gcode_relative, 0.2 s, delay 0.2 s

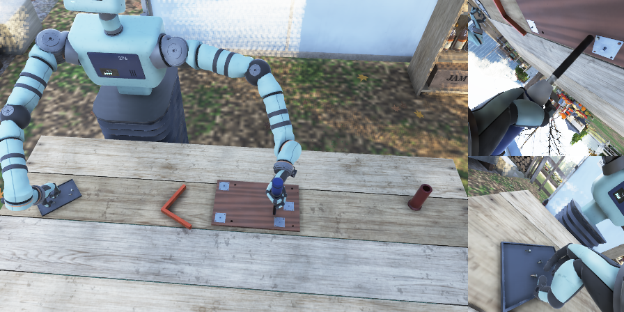R 534 -188 782, 0 0 -100, -98 18 0, 4, tips 15 27 90, 15 52 92, 5 36 62. L 588 630 919, 90 43 -12, -41 90 15, 0, tips 31 -55 86, 16 -29 60, 5 -28 60. Base. Camera 1201 517 1905, -63 -5 -77, -7 100 0

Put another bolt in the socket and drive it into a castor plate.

T1 G91 G1 X0.0 Y0.0 Z0.0 A0.0 B0.0 C0.0 S3.9
T2 G91 G1 X-0.8 Y0.0 Z0.2
